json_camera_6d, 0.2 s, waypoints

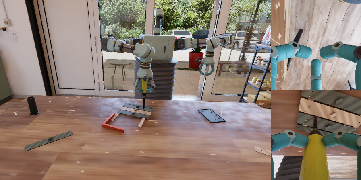R 55 6 930, -1 91 42, -84 -24 49, 25, tips 0 -21 132, 17 9 132, -18 10 132. L 543 -113 1179, -2 92 38, -64 -30 70, 15, tips 0 15 132, 13 -8 133, -14 -8 133. Base. Camera 511, 2 -92 -38
{"right": {"position": [0.055, 0.006, 0.930], "rotation": [-0.540, 0.347, -0.766, -0.841, -0.238, 0.485], "gripper": 0.025, "thumb": [0.000, -0.021, 0.132], "index": [0.017, 0.009, 0.132], "middle": [-0.018, 0.010, 0.132]}, "left": {"position": [0.543, -0.113, 1.179], "rotation": [-0.764, 0.228, -0.603, -0.644, -0.304, 0.702], "gripper": 0.015, "thumb": [0.000, 0.015, 0.132], "index": [0.013, -0.008, 0.133], "middle": [-0.014, -0.008, 0.133]}, "base": [0.000, 0.000, 0.000]}

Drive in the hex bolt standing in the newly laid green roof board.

{"right": {"position": [0.057, 0.018, 0.887], "rotation": [-0.541, 0.344, -0.768, -0.841, -0.235, 0.487], "gripper": 0.010, "thumb": [0.001, -0.010, 0.126], "index": [0.006, -0.001, 0.124], "middle": [-0.007, 0.003, 0.124]}, "left": {"position": [0.542, -0.112, 1.179], "rotation": [-0.759, 0.236, -0.607, -0.651, -0.297, 0.699], "gripper": 0.015, "thumb": [0.000, 0.015, 0.132], "index": [0.013, -0.008, 0.133], "middle": [-0.013, -0.008, 0.132]}, "base": [-0.001, 0.001, 0.001]}
